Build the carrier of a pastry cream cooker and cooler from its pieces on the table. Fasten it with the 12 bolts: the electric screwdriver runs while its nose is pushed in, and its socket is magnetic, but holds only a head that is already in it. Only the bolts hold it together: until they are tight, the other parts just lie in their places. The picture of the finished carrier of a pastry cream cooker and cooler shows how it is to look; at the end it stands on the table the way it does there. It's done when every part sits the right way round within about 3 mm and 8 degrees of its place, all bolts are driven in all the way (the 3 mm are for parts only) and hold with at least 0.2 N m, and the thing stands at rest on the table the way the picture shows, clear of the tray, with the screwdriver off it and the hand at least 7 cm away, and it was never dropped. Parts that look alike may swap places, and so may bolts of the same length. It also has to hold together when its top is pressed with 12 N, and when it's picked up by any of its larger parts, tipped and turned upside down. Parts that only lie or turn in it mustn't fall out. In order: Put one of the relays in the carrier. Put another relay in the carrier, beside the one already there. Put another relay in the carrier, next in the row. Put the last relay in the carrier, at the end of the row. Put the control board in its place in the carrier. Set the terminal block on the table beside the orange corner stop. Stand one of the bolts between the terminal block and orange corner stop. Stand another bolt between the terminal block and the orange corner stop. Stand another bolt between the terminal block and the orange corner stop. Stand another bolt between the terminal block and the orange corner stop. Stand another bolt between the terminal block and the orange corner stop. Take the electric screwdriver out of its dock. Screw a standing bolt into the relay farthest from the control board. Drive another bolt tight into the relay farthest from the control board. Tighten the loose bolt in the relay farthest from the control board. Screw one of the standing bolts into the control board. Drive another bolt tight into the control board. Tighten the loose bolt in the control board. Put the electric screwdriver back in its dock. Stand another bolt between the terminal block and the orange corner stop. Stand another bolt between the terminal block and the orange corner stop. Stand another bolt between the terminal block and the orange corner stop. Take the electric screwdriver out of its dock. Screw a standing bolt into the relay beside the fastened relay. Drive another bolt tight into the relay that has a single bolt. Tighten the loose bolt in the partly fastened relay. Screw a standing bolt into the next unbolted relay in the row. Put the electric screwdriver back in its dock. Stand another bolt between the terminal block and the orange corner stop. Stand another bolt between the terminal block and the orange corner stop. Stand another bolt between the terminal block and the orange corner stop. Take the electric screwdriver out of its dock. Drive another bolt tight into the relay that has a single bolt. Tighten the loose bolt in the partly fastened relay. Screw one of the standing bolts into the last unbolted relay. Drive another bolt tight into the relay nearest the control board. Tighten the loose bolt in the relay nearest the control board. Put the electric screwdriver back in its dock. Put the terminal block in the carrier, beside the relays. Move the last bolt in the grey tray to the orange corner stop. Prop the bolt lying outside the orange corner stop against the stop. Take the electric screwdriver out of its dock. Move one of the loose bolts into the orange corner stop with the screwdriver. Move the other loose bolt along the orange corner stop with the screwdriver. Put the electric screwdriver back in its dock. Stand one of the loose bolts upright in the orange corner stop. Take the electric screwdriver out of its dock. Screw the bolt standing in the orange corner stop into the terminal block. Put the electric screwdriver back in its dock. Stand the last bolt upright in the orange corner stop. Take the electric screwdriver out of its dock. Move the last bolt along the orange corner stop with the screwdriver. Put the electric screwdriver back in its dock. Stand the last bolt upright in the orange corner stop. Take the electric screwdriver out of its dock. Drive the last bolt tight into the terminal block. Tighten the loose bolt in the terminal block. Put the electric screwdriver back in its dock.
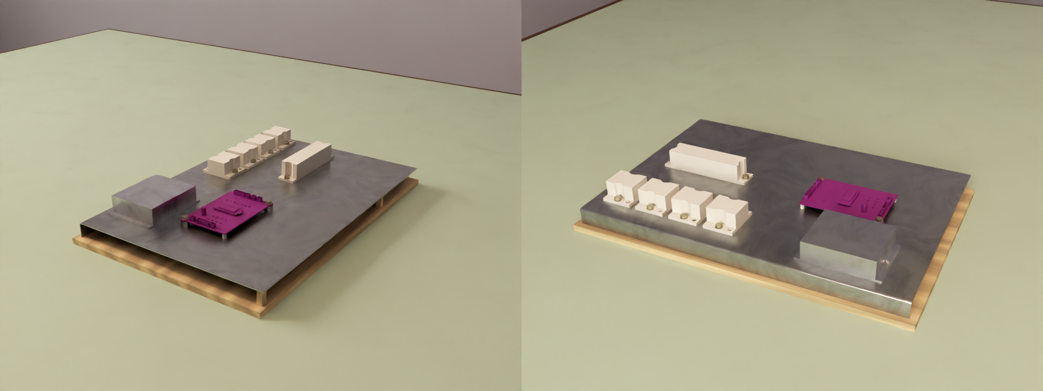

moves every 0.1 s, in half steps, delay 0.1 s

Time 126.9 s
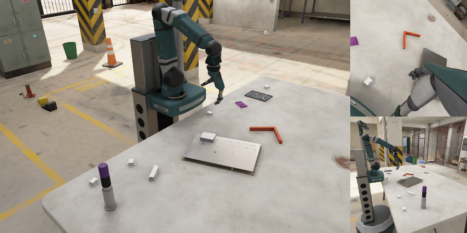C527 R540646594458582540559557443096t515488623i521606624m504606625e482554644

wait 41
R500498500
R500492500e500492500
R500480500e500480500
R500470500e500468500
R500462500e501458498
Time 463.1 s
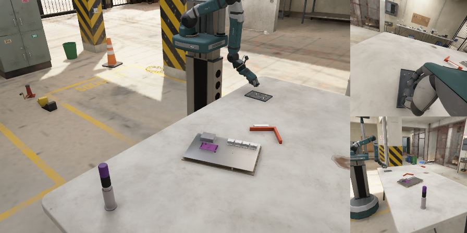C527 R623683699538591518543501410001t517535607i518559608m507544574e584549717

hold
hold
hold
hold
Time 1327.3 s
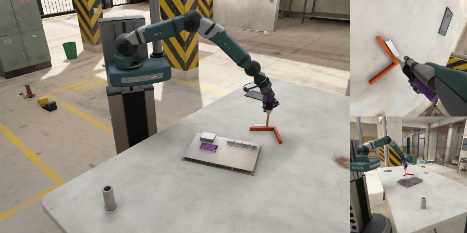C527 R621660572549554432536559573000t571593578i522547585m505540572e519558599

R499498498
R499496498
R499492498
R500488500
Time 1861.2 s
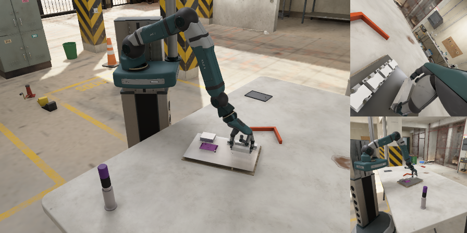C527 R567678523492599490590502456046t515505625i515588626m506545563e509546562

R471472467532548499500
R467480463532552501500
R465482463530552501500
R461484464528554501500
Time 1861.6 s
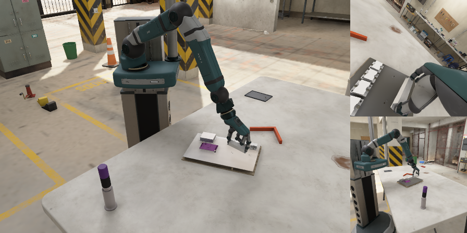C527 R562673518493599512572514432046t515505625i515588626m506545563e505544559

R459488464528556501500
R457492464528556503500
R453494464526556503500
R451498466524556503500
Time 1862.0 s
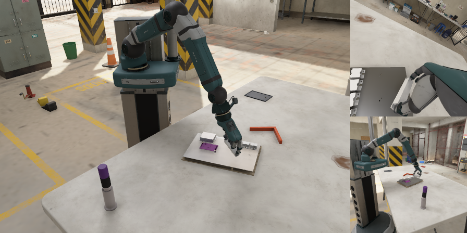C527 R552670510504593537533534412046t515505625i515588626m506545563e499542553

R449500468522556503500
R449502470522556505500
R447502474522558505500
R447500474520558507500
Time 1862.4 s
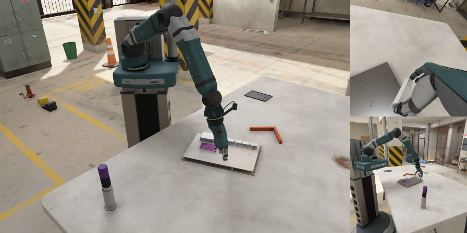C527 R542670504520586547493549413046t515505625i515588626m506545563e494543549

R447500472520556507500
R447502474518558509500
R445502474518558509500
R445500476518558511500
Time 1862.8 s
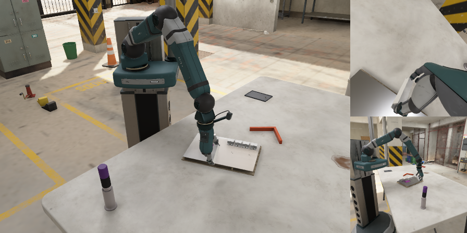C527 R533670499535581547460558430046t515505625i515588626m506545563e490544545

R447498480518558511500
R449498480516558513500t501508500
R449498482515556515500
R451498482515556515500
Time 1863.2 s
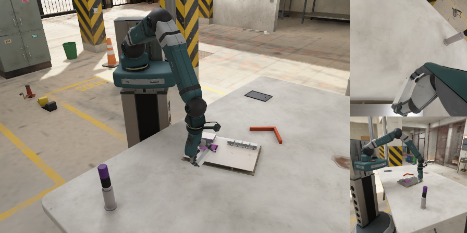C527 R521670494547579539430560463046t515505625i515588626m506545563e485546541

R451498482513556517500t500508500
R451498480513558519500
R453498480513558521500
R455498484513556521500
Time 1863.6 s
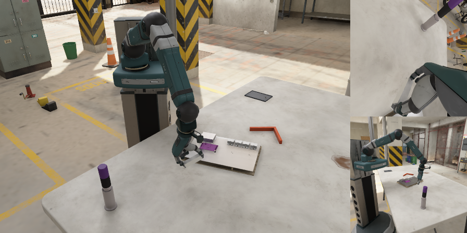C527 R509669488551583523414551509046t516505625i515588626m506545563e480550536

R453498486513554523500
R453496486513554525500
R455496486513554527500
R457496486513554529500
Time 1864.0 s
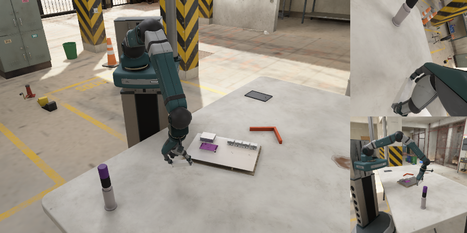C527 R498669484543589512419533548046t516505625i515588626m506545563e476556532

R454496488513552531500
R456496492513550531500
R462494492511544528500
R470494495509536524500
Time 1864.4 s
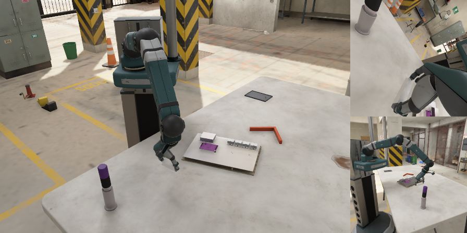C527 R488668482528596507436513576046t516506625i515588626m506545563e473562528

R478496495505526520500
R486500497504516512500
hold
Rt499508500
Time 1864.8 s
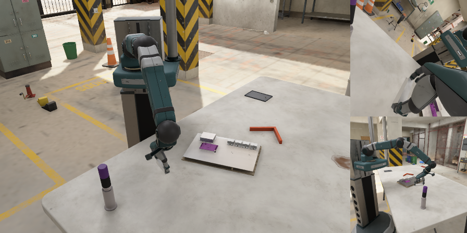C527 R482668481514599507453500588046t516506625i515588626m506545563e471568526

R502498500500500500500
hold
R500500500
hold
hold
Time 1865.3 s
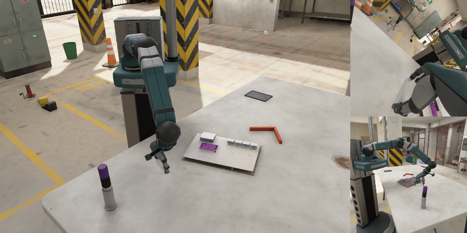C527 R483668481514599507453500588046t515506625i515588626m506545563e471568526

hold
R502500502t501507500 B501500505
R512500502500498500500 B502500515
R530498507500494500500 B503500528
R545500513500490500500t500508500 B504500540
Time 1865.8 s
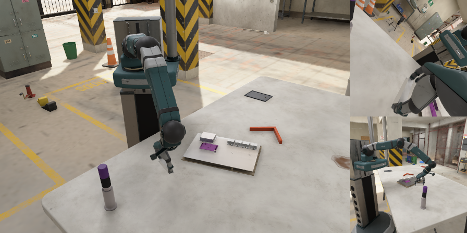C527 R488668482514599508449500586046t515505625i515588626m506545563e473568526

R549500516500490500500 B506500550
R546500517500490500500 B507500559
R538498518500492500500 B508500566
R531498519500492500500 B508501572
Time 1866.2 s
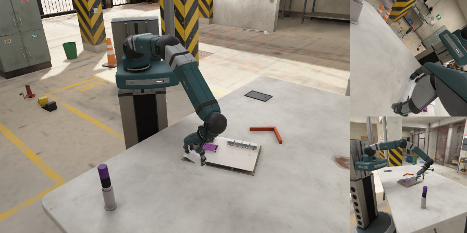C527 R520668492511599511431500572046t515505625i515588626m506545563e493569532

R525500517500494500500 B509501575
R517500512500496500500 B509501576
R509500505 B509501575
B508501572
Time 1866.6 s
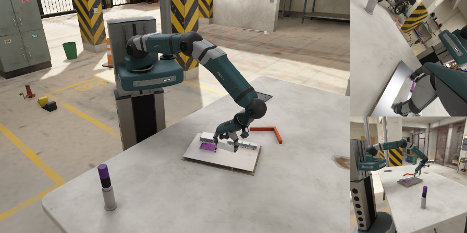C527 R552667511508599513414500551046t515506625i515588626m506545563e515569543

R494498494 B508501567
R488498486501504498500 B507501559
R481500478500506500500 B506500550
R479500472500508500500 B504500540
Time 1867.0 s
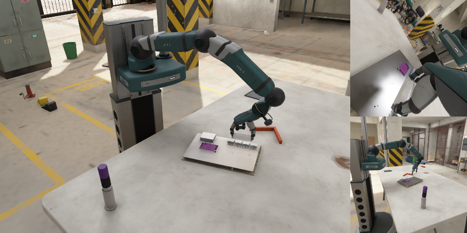C527 R570667528505599515406500534046t515506625i515588626m506545563e529569554

R475500467500508500500 B503500530
R474500463500510500500 B502500517
R472500459500510500500
R471500461501510499500
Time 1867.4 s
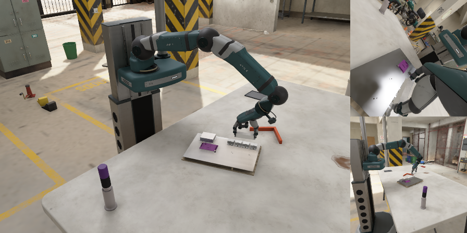C527 R572668529505599515406500534046t515506625i515588626m506545563e533569555

R477498472500508500500
R489498485
R495500493
R499500499500500500500
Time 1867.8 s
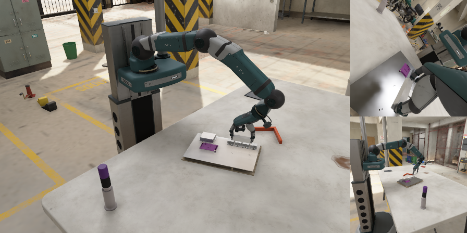C527 R567668523506599515408500538046t515506625i515588626m506545563e529568550

hold
hold
hold
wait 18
R500510500
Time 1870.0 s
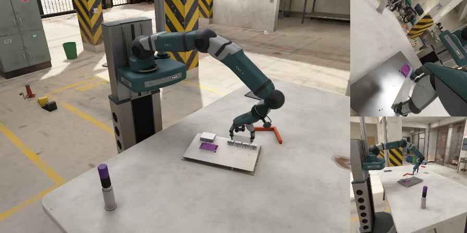C527 R567667523506599515408500538046t515506625i515587626m506545563e530568551

R500536500
R503558500
R503564500
R501556501
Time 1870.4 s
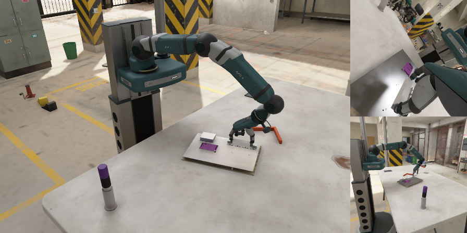C527 R568676523506599515408500538045t515506625i515587626m506545563e531577550

R500542503500500500500
R500526500
R500512500
hold
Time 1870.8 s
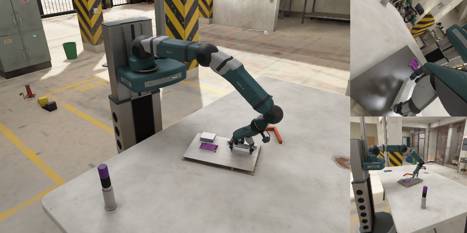C527 R568684523505599515408499538045t515506625i515587626m506545563e531583550

hold
hold
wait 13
R500502503
R500504503
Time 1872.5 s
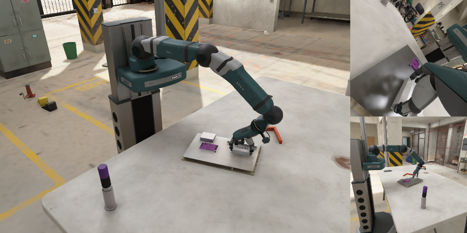C527 R568684523506599515408500538045t515506625i515587626m506545563e531583550

R500504503
R500504500
R500504500500500500500
R500502500
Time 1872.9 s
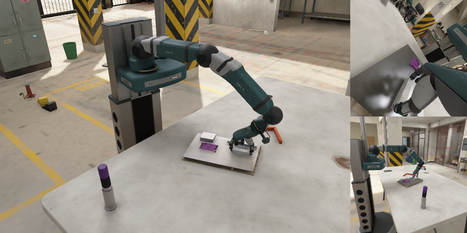C527 R568685524506599515408500538045t515506624i515588626m506545563e531584550

hold
hold
hold
hold
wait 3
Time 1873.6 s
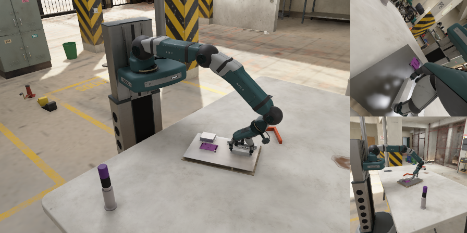C527 R568685524506599515408500538045t515506624i515588626m506545563e531584550

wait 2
R499502499
R500502497
hold
R503500500
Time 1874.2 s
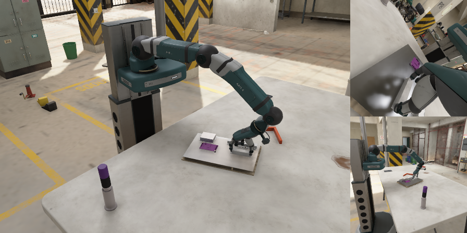C527 R568686523506599515408500538045t515506624i515588626m506545563e531584550

Rt501507500
R503502503
Rt500506500
R500500503
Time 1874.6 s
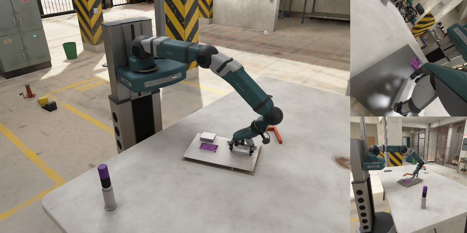C527 R568686524506599515408500538045t516507624i516589625m506545563e532585550

R497502503
R496502502
hold
R496502499
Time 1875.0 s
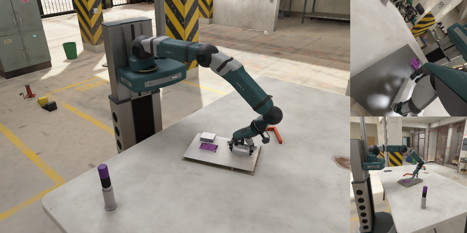C527 R568685524506599515408500538045t516506624i515588626m506545563e532583550

hold
R497502497
hold
R500500500
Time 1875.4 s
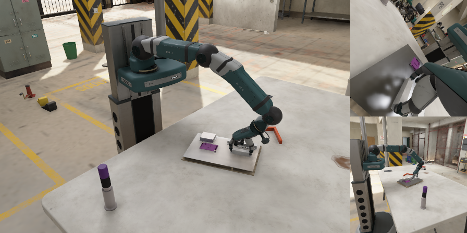C527 R567686524506599515408500538046t515505624i515587626m506545563e531584550

R500500500
Rt501508500
hold
hold
